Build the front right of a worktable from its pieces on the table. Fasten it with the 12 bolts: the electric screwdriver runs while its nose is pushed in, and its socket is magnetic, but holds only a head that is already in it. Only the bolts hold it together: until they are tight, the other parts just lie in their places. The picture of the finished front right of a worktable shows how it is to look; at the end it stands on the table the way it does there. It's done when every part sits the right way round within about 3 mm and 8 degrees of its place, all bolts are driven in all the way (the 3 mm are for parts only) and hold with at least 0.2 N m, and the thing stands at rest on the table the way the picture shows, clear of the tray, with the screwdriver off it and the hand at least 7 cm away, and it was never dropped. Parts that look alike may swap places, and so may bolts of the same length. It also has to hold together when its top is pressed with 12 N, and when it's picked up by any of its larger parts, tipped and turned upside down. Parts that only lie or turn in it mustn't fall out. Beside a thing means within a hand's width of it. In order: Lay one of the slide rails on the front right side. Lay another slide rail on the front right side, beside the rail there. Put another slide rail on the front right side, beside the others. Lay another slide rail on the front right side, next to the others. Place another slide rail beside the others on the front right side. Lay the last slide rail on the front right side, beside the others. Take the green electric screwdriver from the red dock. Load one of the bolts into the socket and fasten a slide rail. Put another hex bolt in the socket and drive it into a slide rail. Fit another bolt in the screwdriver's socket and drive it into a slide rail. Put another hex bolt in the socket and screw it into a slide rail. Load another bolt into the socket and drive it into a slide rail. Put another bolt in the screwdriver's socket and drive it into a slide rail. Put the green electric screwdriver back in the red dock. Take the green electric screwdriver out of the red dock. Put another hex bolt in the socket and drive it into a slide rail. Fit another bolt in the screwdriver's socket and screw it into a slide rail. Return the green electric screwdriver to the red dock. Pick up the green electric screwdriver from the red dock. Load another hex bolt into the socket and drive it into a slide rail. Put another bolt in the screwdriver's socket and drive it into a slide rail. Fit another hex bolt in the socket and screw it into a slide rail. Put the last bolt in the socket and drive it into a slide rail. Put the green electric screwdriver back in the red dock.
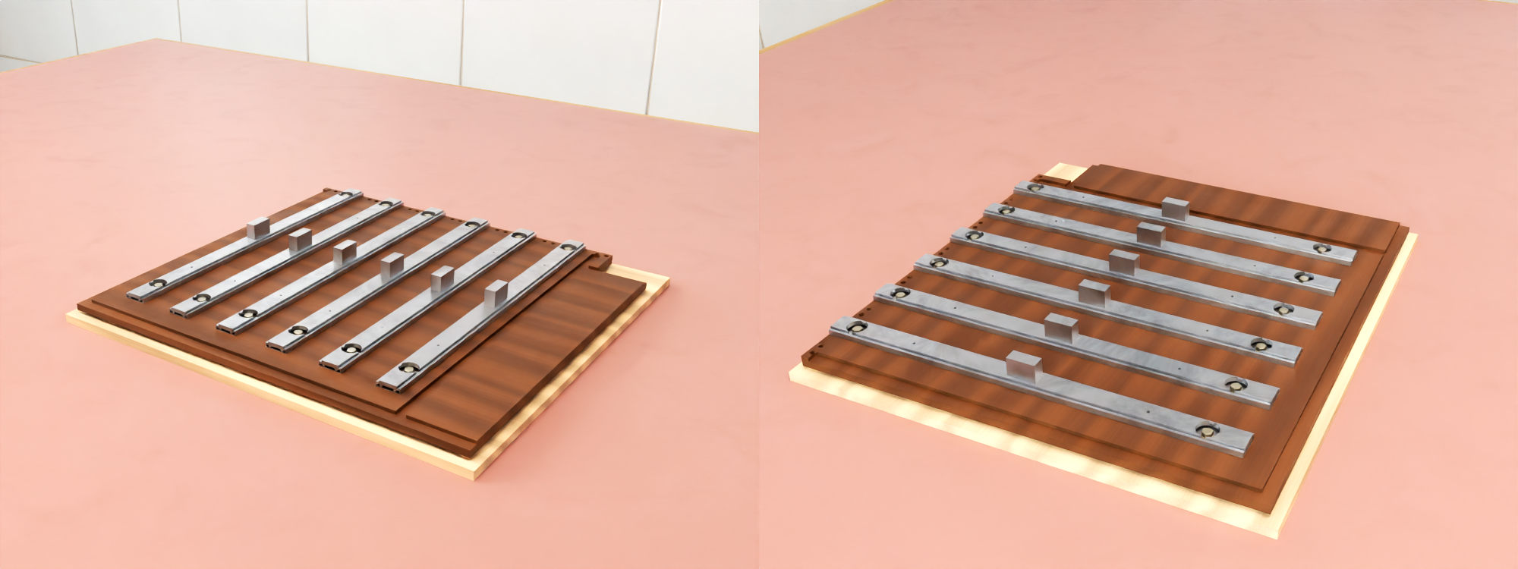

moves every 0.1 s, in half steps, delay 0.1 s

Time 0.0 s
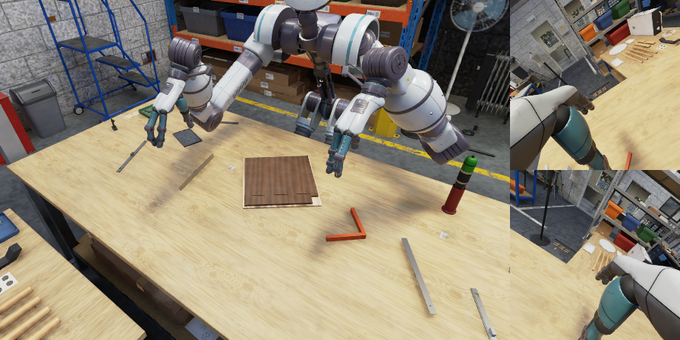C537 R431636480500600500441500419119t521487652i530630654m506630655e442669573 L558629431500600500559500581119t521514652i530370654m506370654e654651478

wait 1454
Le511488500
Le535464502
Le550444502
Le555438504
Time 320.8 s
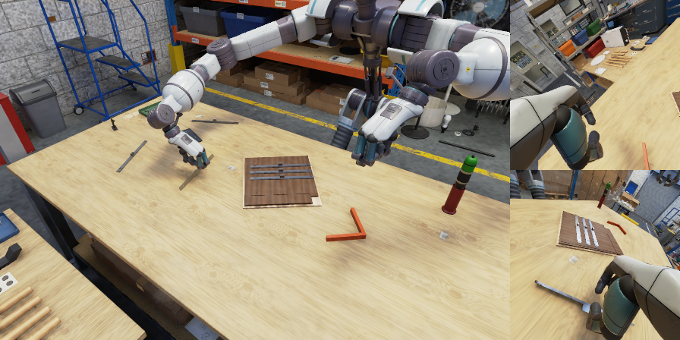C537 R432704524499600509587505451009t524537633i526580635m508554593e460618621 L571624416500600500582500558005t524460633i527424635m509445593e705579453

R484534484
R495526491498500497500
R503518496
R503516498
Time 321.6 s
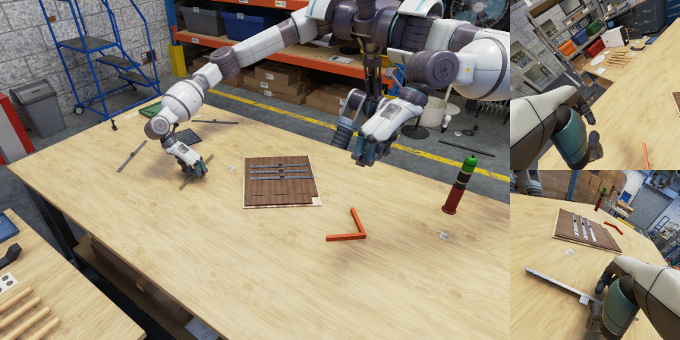C537 R431712520505600506587499451009t524537633i526580635m508554593e463625612 L571624416500600500582500558005t524460633i527424635m509445593e705579453

R509496495
R509494495
R510494497
R510494497
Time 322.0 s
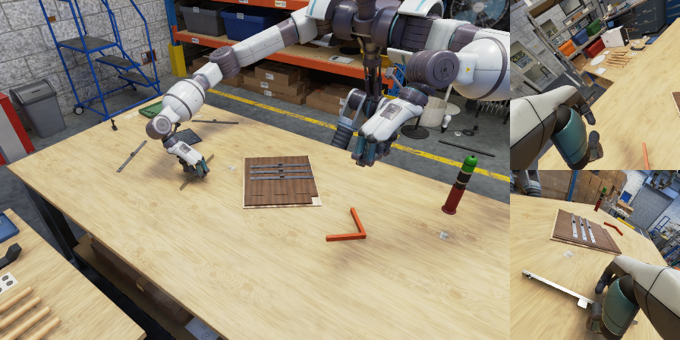C537 R433711519504600506587499451009t524537633i526580635m508554593e463625612 L571624416500600500582500558005t524460633i527424635m509445593e705579453

R510494497
R509492495e497492504
R505484497
R502472503501500502500
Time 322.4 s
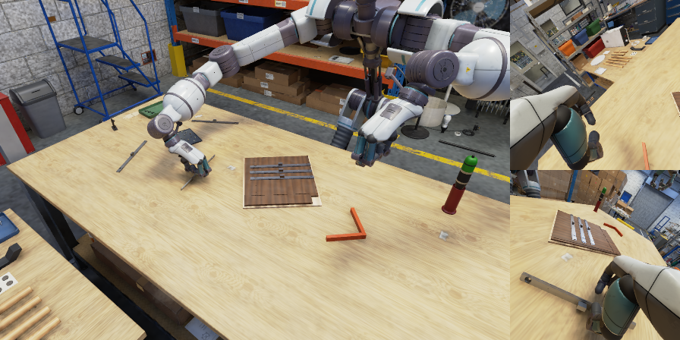C537 R435709518504600506587499451009t524537633i526580635m508554593e463624613 L571624416500600500582500558005t524460633i527424635m509445593e705579453

R504472516503500505500
R507476528506498510500
R505484534507498512500
R503486530507500512500
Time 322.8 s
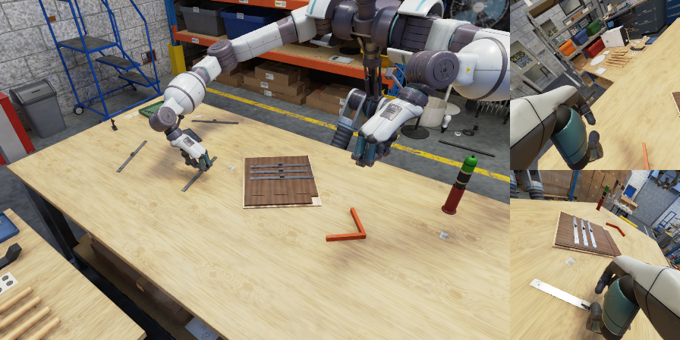C537 R436703522498600509587506451009t524537633i526580635m508554593e461620619 L571624416500600500582500558005t524460633i527424635m509445593e705579453

R502492520
hold
hold
hold
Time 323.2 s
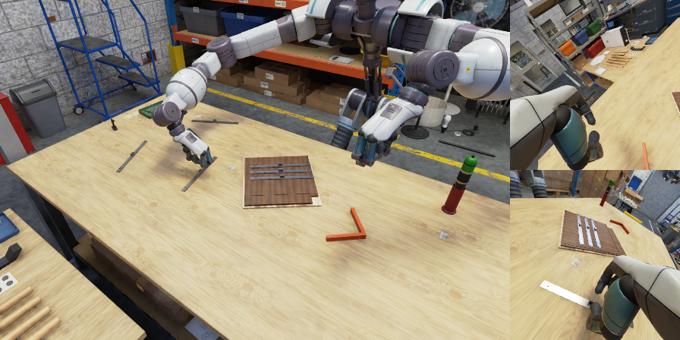C537 R436702525494599511587510451009t524537633i526580635m508554593e459618625 L571624416500600500582500558005t524460633i527424635m509445593e705579453

hold
hold
hold
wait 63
R502508499501498502500e498494497
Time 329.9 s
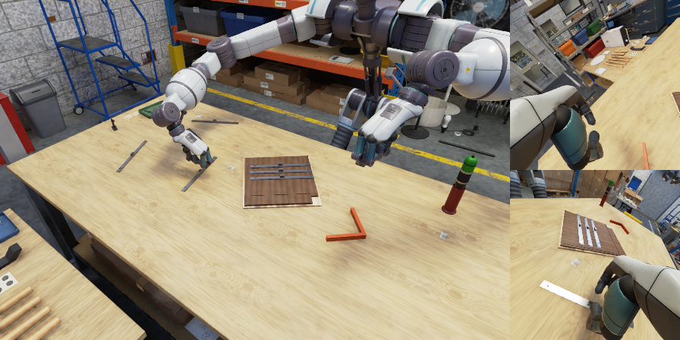C537 R436702525495599511587510451009t524537633i526580635m508554593e459618625 L571624416500600500582500558005t524460633i527424635m509445593e705579453

R504520500
R506528499
R505530497
R503528496
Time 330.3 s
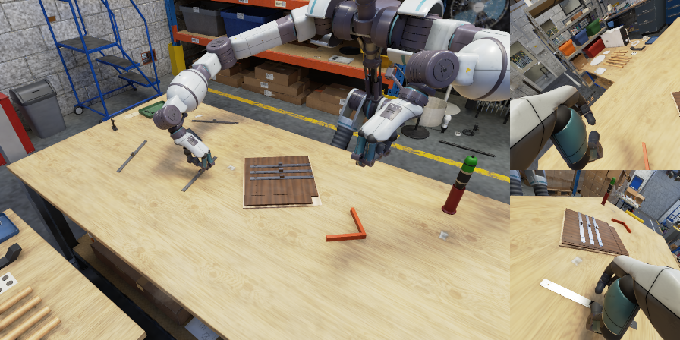C537 R437706525494599511587511452009t524537633i526580635m508554593e459618624 L571624416500600500582500558005t524460633i527424635m509445593e705579453

R501524497
R499514498
hold
hold
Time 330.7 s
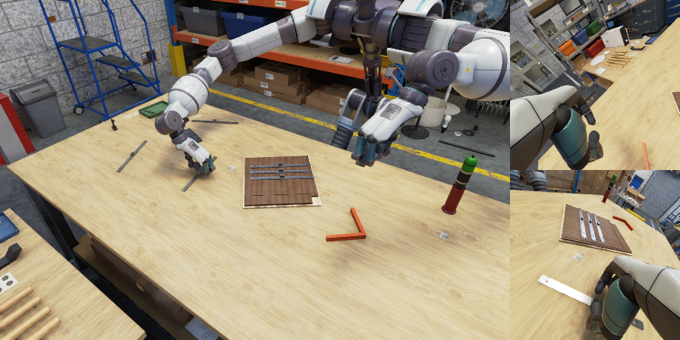C537 R437711525494599511587511452009t524537633i526580635m508554593e460621622 L571624416500600500582500558005t524460633i527424635m509445593e705579453

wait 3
Rt500503500i500497500
Rt500506500i501495500
Ri501495500
Ri501495500
